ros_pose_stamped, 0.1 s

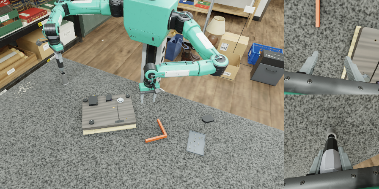R 544 -430 971, -1 0 -100, -38 -93 1, 32. L 561 222 902, 4 3 -100, 59 -81 0, 62. Base. Camera 1358 484 1751, -67 -26 -69, -41 91 6
right_pose: {position: {x: 0.5441, y: -0.4303, z: 0.9708}, orientation: {x: 0.981, y: -0.192, z: -0.002, w: 0.002}}
right_gripper: {position: 0.0323}
left_pose: {position: {x: 0.5608, y: 0.2217, z: 0.9024}, orientation: {x: -0.950, y: -0.312, z: -0.022, w: 0.008}}
left_gripper: {position: 0.0623}
base: {forward: 0.0000, left: 0.0000, turn_left: 0.000}

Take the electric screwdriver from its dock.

right_pose: {position: {x: 0.5435, y: -0.4305, z: 1.0127}, orientation: {x: 0.981, y: -0.192, z: -0.001, w: 0.002}}
right_gripper: {position: 0.0221}
left_pose: {position: {x: 0.5608, y: 0.2220, z: 0.9019}, orientation: {x: -0.950, y: -0.312, z: -0.023, w: 0.007}}
base: {forward: 0.0000, left: -0.0002, turn_left: 0.000}
